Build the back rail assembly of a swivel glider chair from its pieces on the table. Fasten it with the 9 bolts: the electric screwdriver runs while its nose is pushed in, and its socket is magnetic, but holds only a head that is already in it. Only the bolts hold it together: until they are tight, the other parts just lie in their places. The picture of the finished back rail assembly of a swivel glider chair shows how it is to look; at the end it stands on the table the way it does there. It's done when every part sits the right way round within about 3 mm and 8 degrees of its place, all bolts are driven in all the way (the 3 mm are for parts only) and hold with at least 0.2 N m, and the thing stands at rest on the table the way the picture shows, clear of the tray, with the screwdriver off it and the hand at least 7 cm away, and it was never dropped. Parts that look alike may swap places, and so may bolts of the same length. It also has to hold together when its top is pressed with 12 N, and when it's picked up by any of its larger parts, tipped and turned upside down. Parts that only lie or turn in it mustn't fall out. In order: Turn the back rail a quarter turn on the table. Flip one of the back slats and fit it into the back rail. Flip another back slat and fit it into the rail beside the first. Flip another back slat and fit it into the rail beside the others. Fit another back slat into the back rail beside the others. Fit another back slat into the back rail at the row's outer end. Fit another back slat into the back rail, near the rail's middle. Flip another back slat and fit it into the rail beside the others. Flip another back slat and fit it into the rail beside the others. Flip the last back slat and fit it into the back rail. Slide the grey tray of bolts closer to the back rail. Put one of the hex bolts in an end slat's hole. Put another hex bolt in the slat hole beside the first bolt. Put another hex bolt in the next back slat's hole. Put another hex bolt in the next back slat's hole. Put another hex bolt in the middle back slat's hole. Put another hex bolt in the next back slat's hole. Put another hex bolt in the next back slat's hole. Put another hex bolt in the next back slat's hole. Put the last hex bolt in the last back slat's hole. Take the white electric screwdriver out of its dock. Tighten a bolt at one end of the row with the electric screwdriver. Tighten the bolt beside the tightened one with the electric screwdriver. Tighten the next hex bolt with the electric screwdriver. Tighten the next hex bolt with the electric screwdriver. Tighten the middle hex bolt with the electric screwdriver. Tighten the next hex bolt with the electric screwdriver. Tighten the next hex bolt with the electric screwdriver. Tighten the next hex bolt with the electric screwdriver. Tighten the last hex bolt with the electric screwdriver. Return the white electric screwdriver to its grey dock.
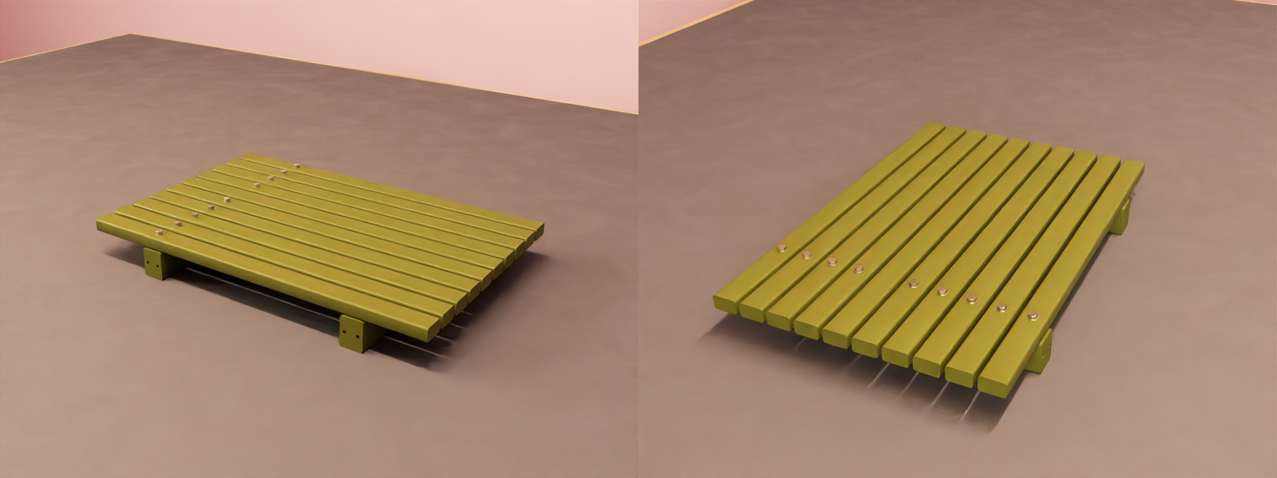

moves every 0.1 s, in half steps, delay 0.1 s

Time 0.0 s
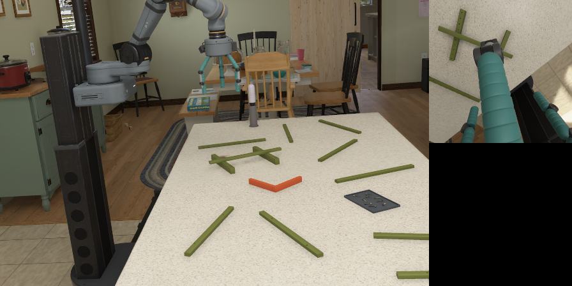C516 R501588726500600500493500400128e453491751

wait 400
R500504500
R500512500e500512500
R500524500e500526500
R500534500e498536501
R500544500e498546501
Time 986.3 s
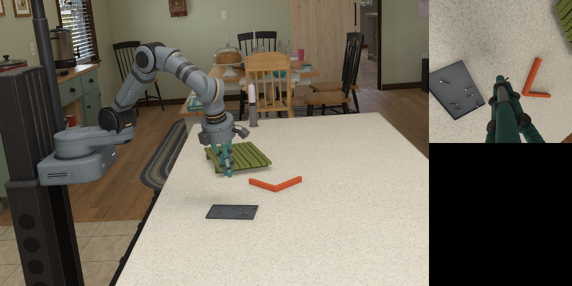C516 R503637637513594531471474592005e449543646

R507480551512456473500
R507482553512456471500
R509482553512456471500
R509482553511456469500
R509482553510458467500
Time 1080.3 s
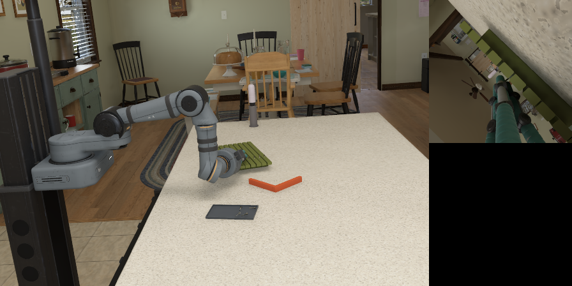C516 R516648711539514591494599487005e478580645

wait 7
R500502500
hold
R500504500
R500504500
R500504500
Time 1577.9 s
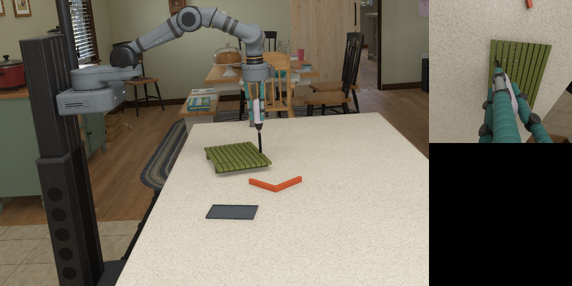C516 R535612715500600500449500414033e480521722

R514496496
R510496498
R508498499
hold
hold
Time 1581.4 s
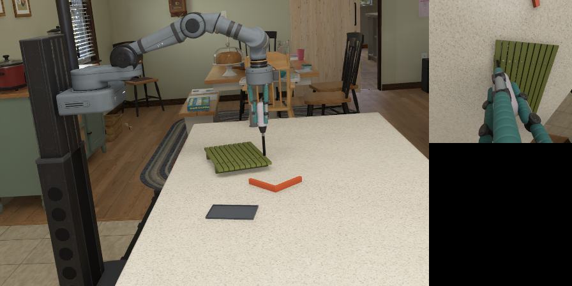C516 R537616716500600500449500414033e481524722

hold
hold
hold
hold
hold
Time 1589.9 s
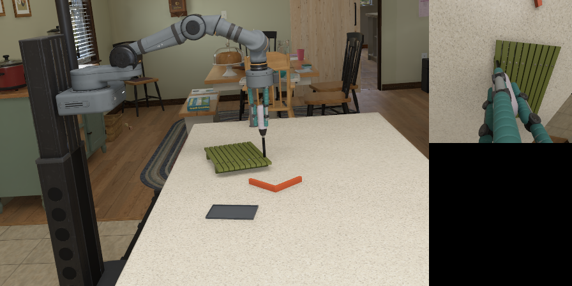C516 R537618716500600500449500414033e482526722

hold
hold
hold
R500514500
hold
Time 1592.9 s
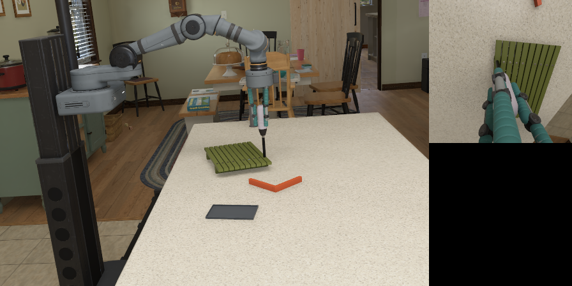C516 R537618716500600500449500414033e482526722

hold
hold
hold
hold
hold
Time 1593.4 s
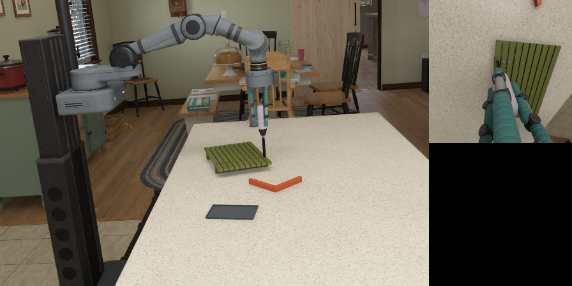C516 R537618716500600500449500414033e482526722

hold
hold
hold
hold
hold
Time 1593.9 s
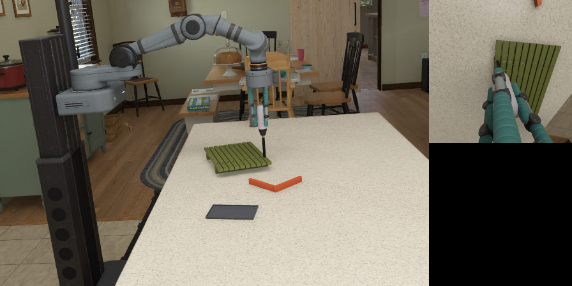C516 R537618716500600500449500414033e482526722

hold
hold
hold
hold
hold
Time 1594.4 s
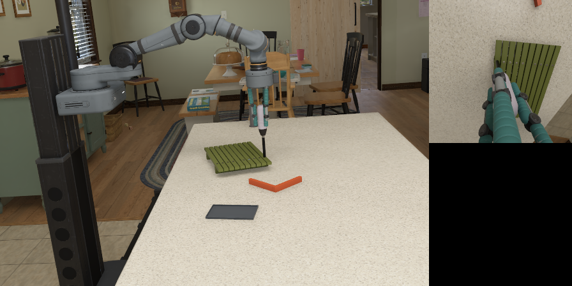C516 R537618716500600500449500414033e482526722

hold
hold
hold
hold
hold
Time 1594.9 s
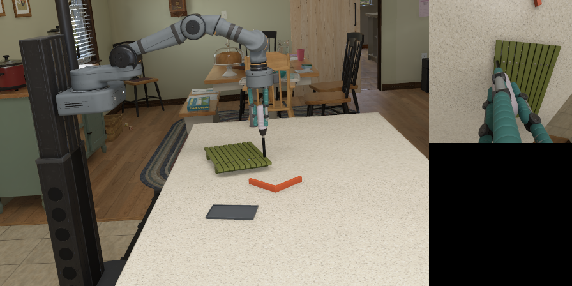C516 R537618716500600500449500414033e482526722

hold
hold
hold
hold
hold
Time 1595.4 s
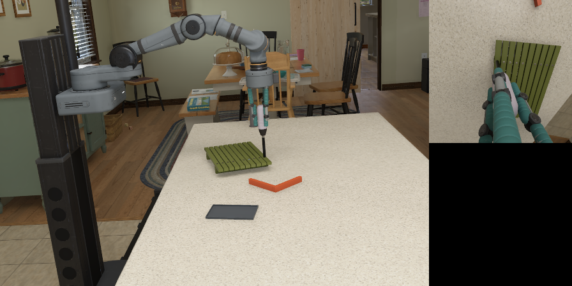C516 R537618716500600500449500414033e482526722

hold
hold
hold
hold
hold
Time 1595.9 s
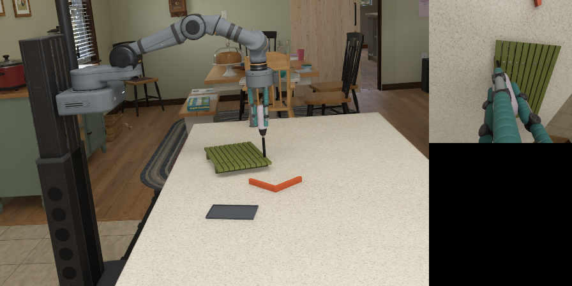C516 R537618716500600500449500414033e482526722

hold
hold
hold
hold
hold
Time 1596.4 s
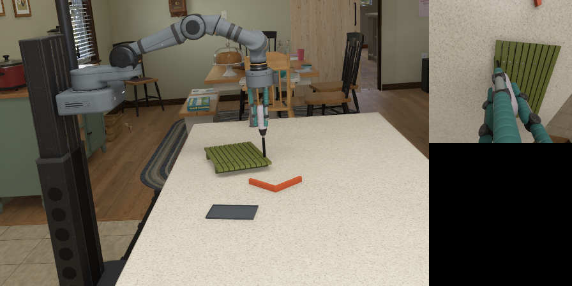C516 R537618716500600500449500414033e482526722

hold
hold
hold
hold
hold
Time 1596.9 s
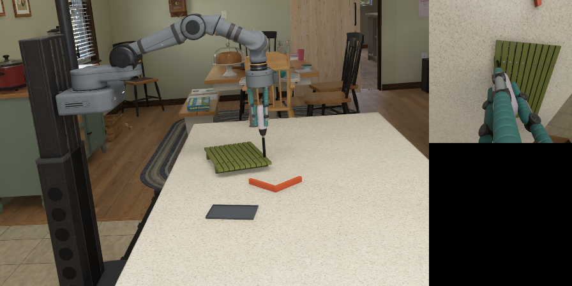C516 R537618716500600500449500414033e482526722

hold
hold
hold
hold
hold
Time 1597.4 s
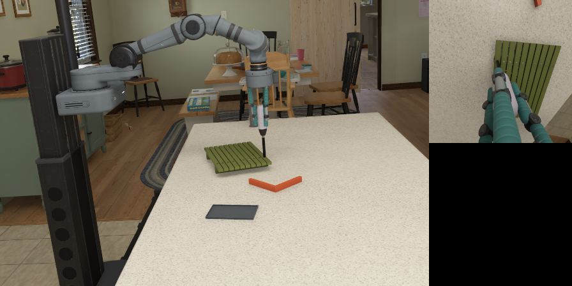C516 R537618716500600500449500414033e482526722

hold
hold
hold
hold
hold
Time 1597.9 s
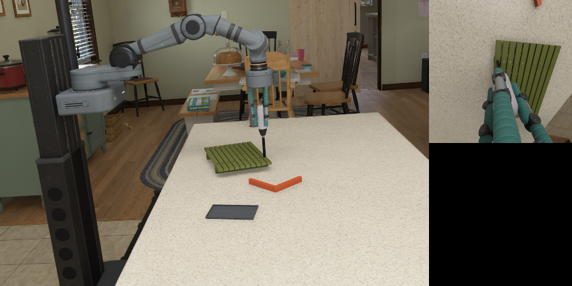C516 R537618716500600500449500414033e482526722

hold
hold
hold
hold
hold
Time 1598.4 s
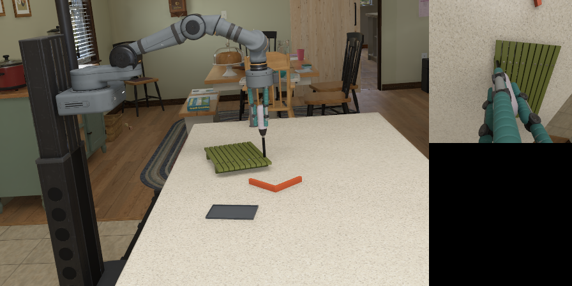C516 R537618716500600500449500414033e482526722

hold
hold
hold
hold
hold
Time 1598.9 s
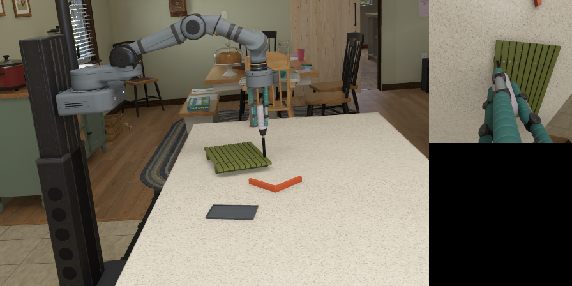C516 R537618716500600500449500414033e482526722

hold
hold
hold
hold
hold
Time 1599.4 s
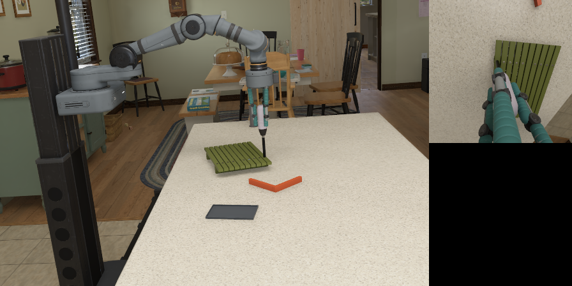C516 R537618716500600500449500414033e482526722

hold
hold
hold
hold
hold
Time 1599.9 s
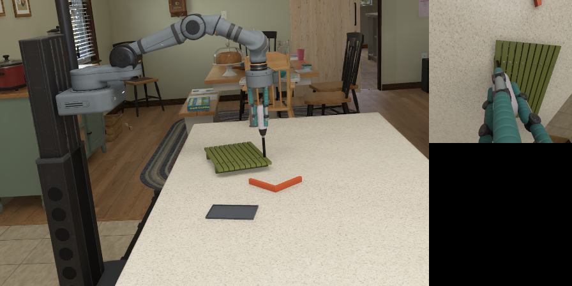C516 R537618716500600500449500414033e482526722

hold
hold
hold
hold
hold
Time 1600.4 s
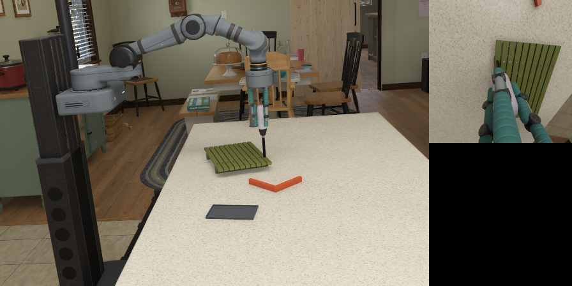C516 R537618716500600500449500414033e482526722

hold
hold
hold
hold
hold
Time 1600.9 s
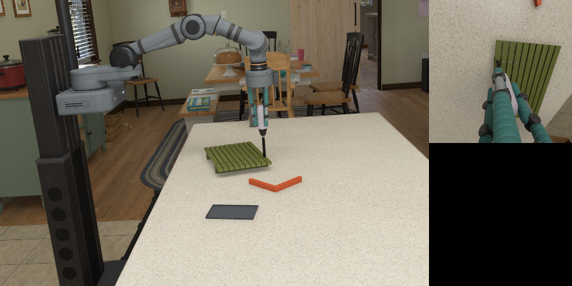C516 R537618716500600500449500414033e482526722

hold
hold
hold
hold
hold
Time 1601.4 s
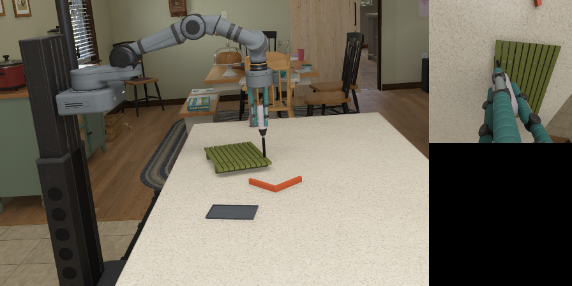C516 R537618716500600500449500414033e482526722

hold
hold
hold
hold
hold
